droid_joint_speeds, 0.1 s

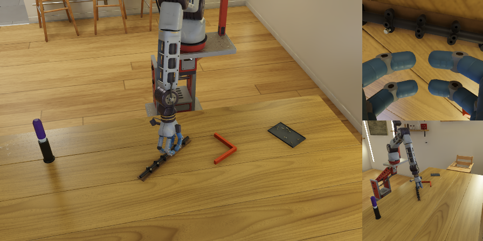R joints 24 57 105 -129 -8 -31, 762 -212 61, 26 1 -97, -72 67 -18, 12, tips 18 -14 130, 18 14 131, -18 14 130, -18 -14 130. Torso joints 531. Base. Camera 1802 -410 1125, -74 17 -64, 22 98 1

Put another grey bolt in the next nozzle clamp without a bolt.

[-0.15, -0.05, 0.11, -0.07, 0.18, -0.04, 0.90, 0.000, 0.000, 0.000, 0.000, 0.000, 0.000, 0.000, 0.000, 0.000, 0.000, 0.000, 0.000, 0.000, 0.000, 0.000, 0.00]
